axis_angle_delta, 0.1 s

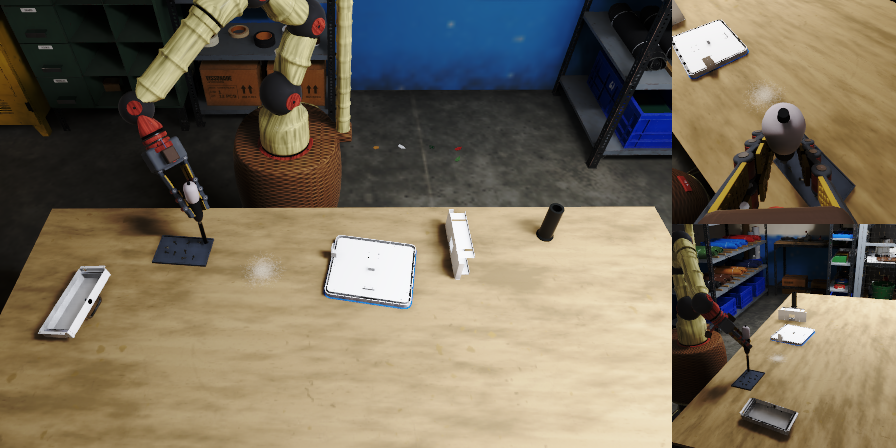R 448 -195 913, 44 44 -78, 72 -69 2, 29. Base. Camera 1373 171 1893, -66 0 -75, 0 100 0

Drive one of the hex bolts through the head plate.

position: 0.0 0.1 -0.1; rotation: -0.10 0.03 -0.99 2.0; gripper: 0.0
